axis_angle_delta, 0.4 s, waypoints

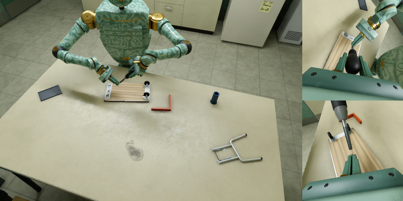R 474 -19 854, 20 74 -64, 97 -26 0, 2. L 505 84 975, -17 -61 -77, -94 -15 32, 34. Base. Camera 1477 246 1854, -65 -2 -76, -4 100 1

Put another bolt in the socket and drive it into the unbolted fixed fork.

right position: 0.0 0.0 0.0; gripper: 0.4
left position: -0.4 -0.8 -1.4; rotation: -0.96 0.27 -0.06 0.1; gripper: 2.4
